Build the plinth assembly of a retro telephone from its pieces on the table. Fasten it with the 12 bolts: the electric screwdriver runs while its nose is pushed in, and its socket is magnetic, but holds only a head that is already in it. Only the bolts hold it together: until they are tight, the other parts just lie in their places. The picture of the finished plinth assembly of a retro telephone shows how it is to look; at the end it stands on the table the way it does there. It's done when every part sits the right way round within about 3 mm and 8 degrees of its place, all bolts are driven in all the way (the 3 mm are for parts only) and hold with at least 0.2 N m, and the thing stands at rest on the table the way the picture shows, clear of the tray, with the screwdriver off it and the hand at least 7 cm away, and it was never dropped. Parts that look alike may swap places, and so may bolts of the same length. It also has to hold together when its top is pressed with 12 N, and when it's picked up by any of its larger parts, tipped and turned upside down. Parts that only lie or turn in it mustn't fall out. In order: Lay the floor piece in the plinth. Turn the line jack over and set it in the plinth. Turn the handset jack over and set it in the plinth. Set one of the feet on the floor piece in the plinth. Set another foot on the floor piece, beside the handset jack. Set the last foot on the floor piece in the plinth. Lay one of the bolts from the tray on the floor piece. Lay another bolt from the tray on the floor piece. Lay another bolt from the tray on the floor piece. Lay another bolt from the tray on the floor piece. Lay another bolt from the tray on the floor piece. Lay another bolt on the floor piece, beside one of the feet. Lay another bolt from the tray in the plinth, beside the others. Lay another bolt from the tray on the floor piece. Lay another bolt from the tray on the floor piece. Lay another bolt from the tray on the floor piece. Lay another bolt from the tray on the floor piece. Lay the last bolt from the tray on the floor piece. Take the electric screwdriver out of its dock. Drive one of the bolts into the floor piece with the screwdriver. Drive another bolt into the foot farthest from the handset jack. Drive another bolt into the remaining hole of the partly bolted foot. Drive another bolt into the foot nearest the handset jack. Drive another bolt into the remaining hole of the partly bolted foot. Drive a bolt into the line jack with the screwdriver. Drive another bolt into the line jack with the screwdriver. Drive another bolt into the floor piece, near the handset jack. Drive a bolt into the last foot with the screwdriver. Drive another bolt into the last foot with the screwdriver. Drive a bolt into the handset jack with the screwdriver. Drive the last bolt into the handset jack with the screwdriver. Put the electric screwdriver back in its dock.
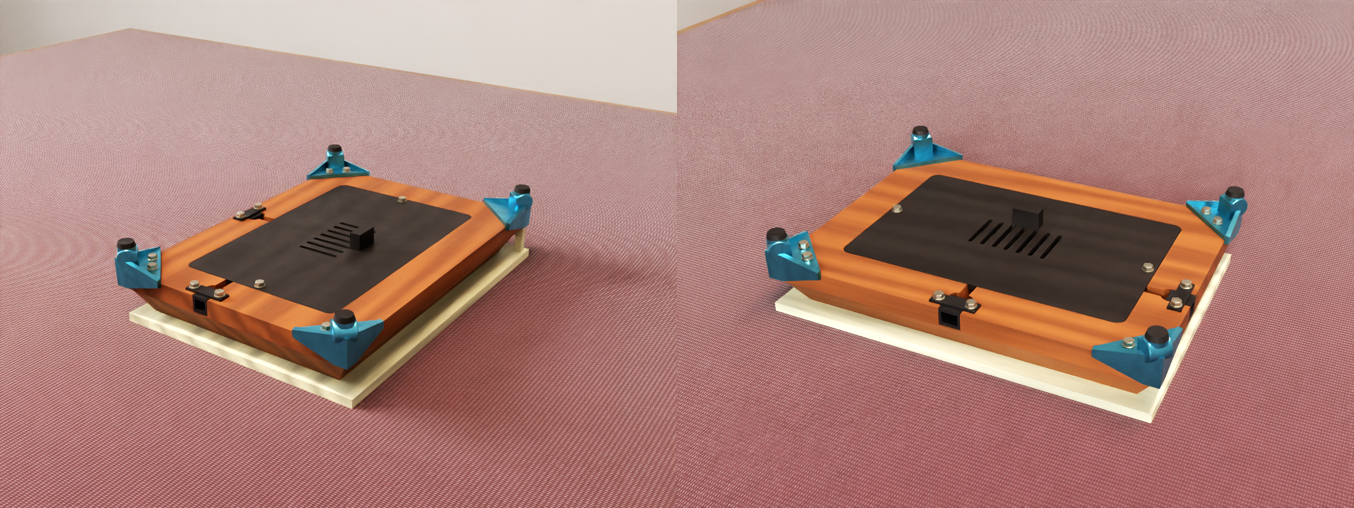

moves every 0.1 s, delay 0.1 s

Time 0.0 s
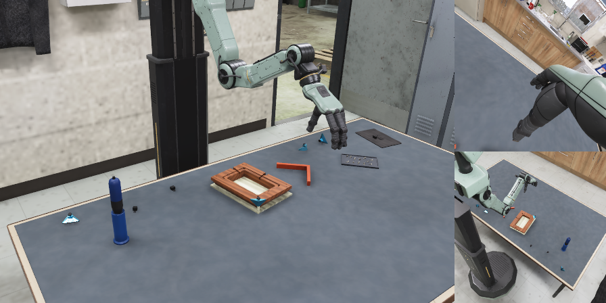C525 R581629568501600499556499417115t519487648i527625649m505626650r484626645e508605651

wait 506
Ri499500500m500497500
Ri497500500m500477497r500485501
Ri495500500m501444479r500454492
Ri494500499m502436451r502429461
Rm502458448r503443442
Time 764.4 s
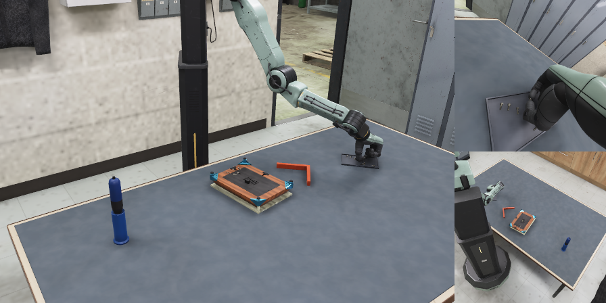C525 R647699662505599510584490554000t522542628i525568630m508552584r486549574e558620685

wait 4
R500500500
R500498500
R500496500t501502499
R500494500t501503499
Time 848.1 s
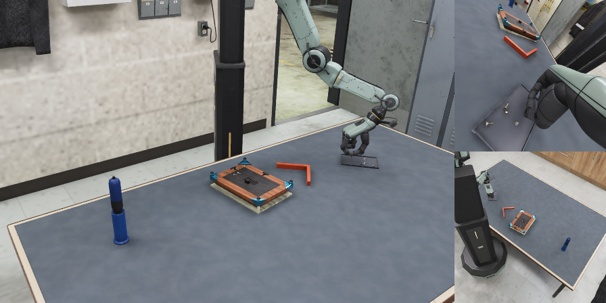C525 R631692658496600494400495498000t522547628i525563630m508553582r486549573e595603702

R463488488500494500500
R460490486499494500500m500500501r500500501
R457491485499494501500
R456491486499494501500
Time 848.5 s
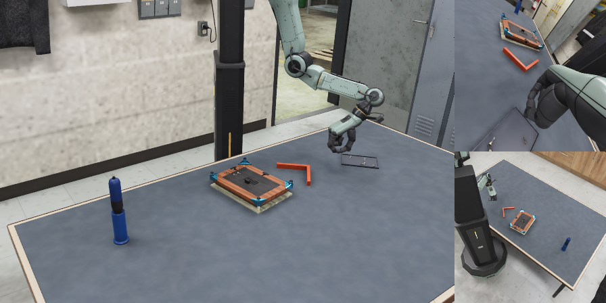C525 R615687652497600494401496489000t522548628i525563631m508552584r486549574e577610707

R456491486499493501500
R455492486499493501500
R456493487499494501500
R457494487499494501500
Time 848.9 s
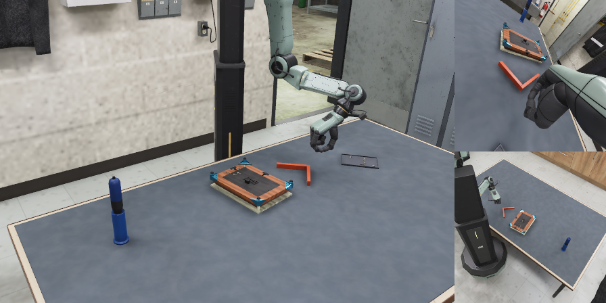C525 R596683646497600494402496479000t522548628i525563631m508552584r486549574e562613714

R457494486499493501500
R456495486499493501500
R455496486499493501500r500500501
R455496486499494501500
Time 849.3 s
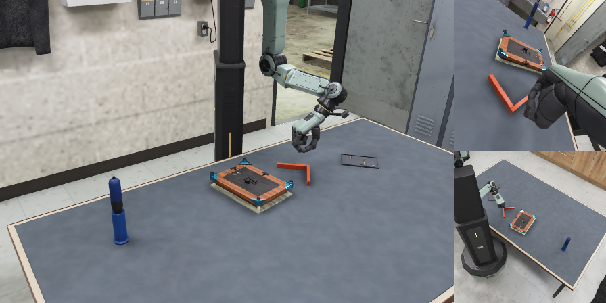C525 R577681640498600494405496470000t522548628i525563631m508552584r486549575e552614723

R455496486499494501500
R455497485499493501500
R455497485499493501500
R455497486498494501500
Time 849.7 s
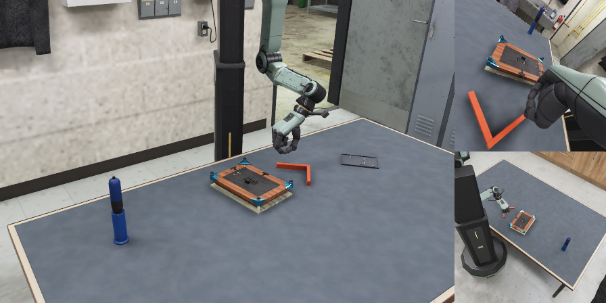C525 R557679634499600494408497460000t522548628i525563631m508552584r486549575e548613731

R456499485498494501500
R457501484499493501500
R458502484499493502500
R459503486499494502500
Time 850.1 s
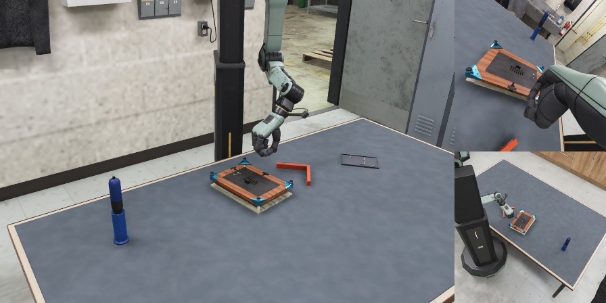C525 R539679627500600494413497451000t522548628i525563631m508552584r486549575e551613735

R466507489499495501500
R476510493499497501500
R487508496
hold
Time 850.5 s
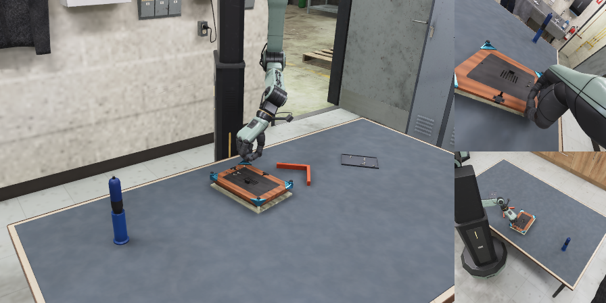C525 R526682623500600493416496446000t522548628i525563631m508552584r486549575e554613733

R499501499
hold
R500500500
hold
hold
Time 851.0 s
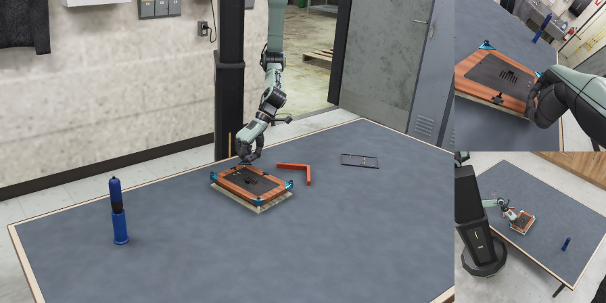C525 R525683622499600493416495446000t522548628i525563631m508552584r486549575e554613732

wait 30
R500504500
R499512500
R499515500
R500512501
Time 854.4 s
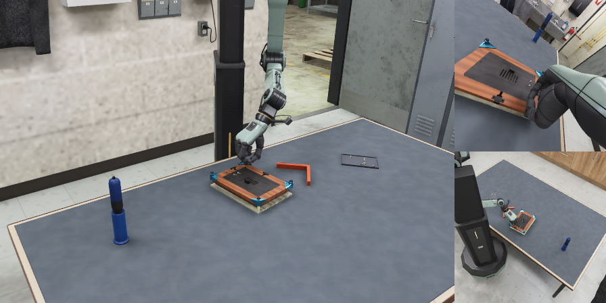C525 R525685622499600493416495446000t522548628i525563631m508552584r486549575e554613732

R500508501
R500506501
R500504500
hold
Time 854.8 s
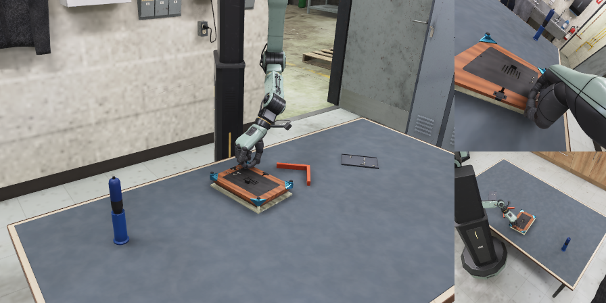C525 R525689623499600493416495446000t522548628i525563631m508552584r486549575e554613731

hold
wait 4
Rt500501500i500499500
Rt500499500i500501500
hold
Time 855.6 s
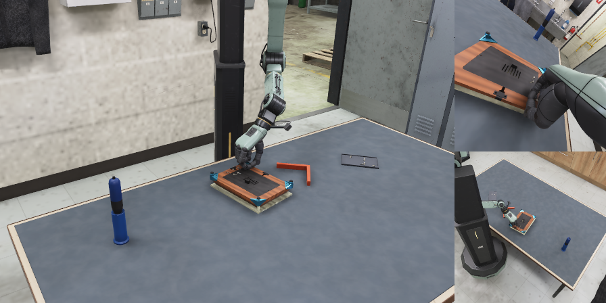C525 R525690623499600493416495446000t522548628i525563631m508552584r486549575e554613731

Rt500498500i500502500
Rt500495500i499506500m500500502r500500502
Rt500494500i499507500m500500503r500499503
Rt500497500r500499503
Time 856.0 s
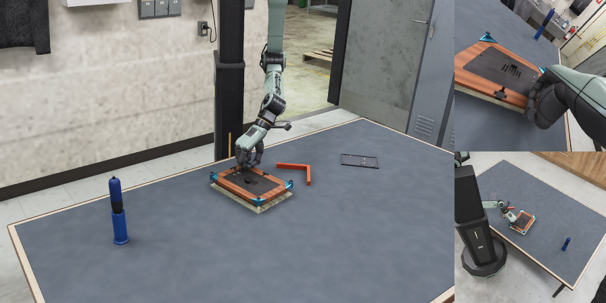C525 R525690623499600493416495446000t522545629i525566631m508552585r486549576e554613731

Rt500499500m500500503
Rr500500501
R500498500m500500502
R500495500r500500501
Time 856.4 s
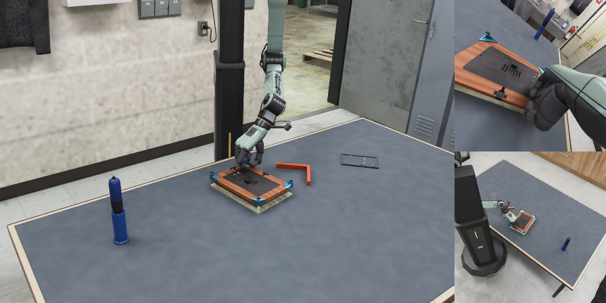C525 R525690623499600493416495446001t522542628i524571631m508552588r486548579e554613731

R498492502
R496489505
R495489507
R495490507
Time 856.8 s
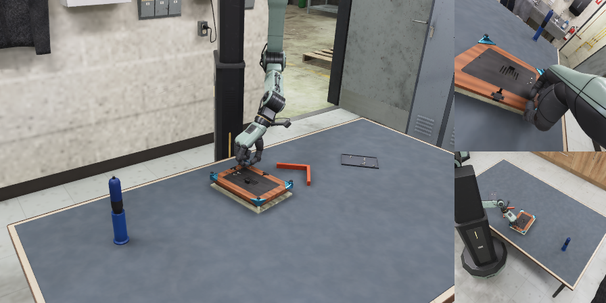C525 R524686624499600493416495446001t522542629i524571631m508552589r486548580e554613733

R496493506
R498497503500499500500
hold
hold
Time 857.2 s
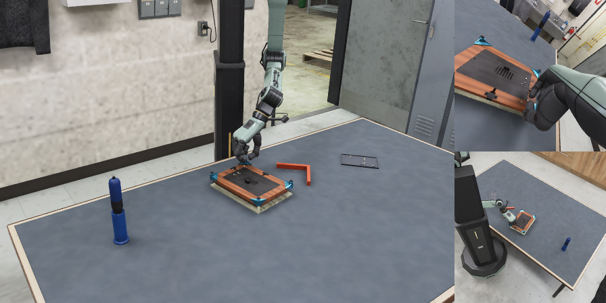C525 R523683626499600493416495445001t522542629i524571631m508552589r486548580e555613736

hold
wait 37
R500499500
R499494501
R500489501t500499500
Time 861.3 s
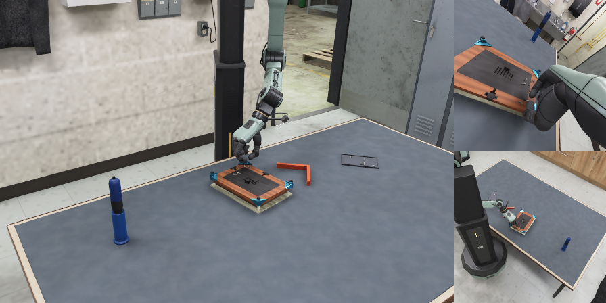C525 R522683626499600493417495445001t522542629i524571631m508552589r486548580e555613736

R508483502500501498500
R518480502500503496500
R532483496501504494500
R543489488502504492500
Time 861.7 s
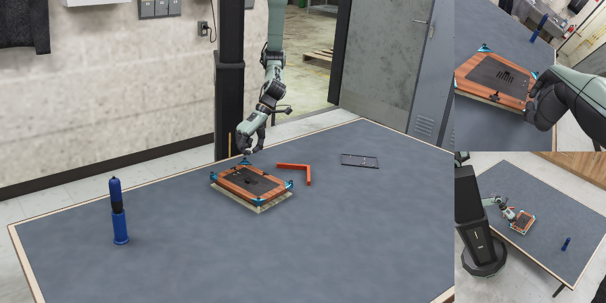C525 R528675627502600492415498448002t522541628i524571631m508552589r486548580e554612737

R547495479502505492500
R546500474503505493500
R544501469503504494500
R542500467503504494500
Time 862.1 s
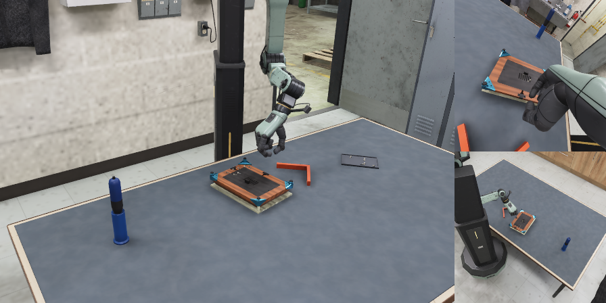C525 R548674617512599495411508454002t522541629i524571631m508552589r486548580e552613727

R542500466502504495500
R542500466502504496500
R543501468503504496500
R544503469503505496500
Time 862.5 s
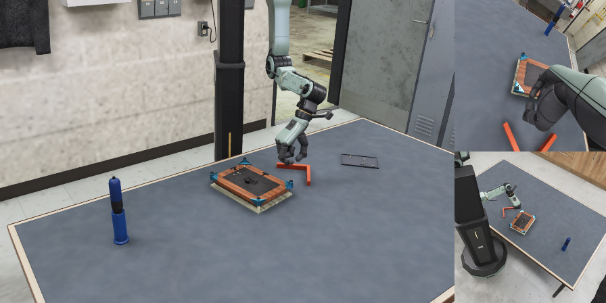C525 R567674603518598497409515460002t522541629i524571631m508552589r486548580e557612707

R546504471503505497500
R548504474503505498500
R549504484503506499500
R549504496503507499500
